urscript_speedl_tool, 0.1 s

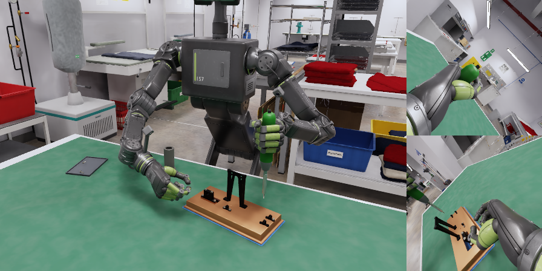R -28 474 821, 93 36 9, 5 13 -99, 4, tips 17 33 106, 18 61 108, 7 43 74, -10 40 66, -21 39 60. L 113 273 739, -88 -7 -48, -48 13 87, 0, tips 35 -63 103, 20 -36 70, 5 -34 70, -9 -31 65, -22 -29 63. Base. Camera 562, 0 36 93, 100 -1 0

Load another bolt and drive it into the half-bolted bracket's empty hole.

speedl(in_tool([0.000, 0.000, 0.000, 0.00, 0.00, 0.00]), a=5) # right
rq_move(242) # right
set_thumb([0.000, 0.000, 0.000]) # right
set_index([0.000, 0.000, 0.000]) # right
set_middle([0.000, 0.000, 0.000]) # right
set_ring([0.000, 0.000, 0.000]) # right
set_little([0.000, 0.000, 0.000]) # right
speedl(in_tool([-0.145, -0.048, -0.033, 0.11, 0.01, 0.02]), a=5) # left
rq_move(255) # left
set_thumb([0.000, 0.000, 0.000]) # left
set_index([0.018, 0.000, -0.001]) # left
set_middle([0.000, 0.000, 0.000]) # left
set_ring([0.000, 0.000, 0.000]) # left
set_little([0.000, 0.000, 0.000]) # left
set_base([0.000, 0.000, 0.00])
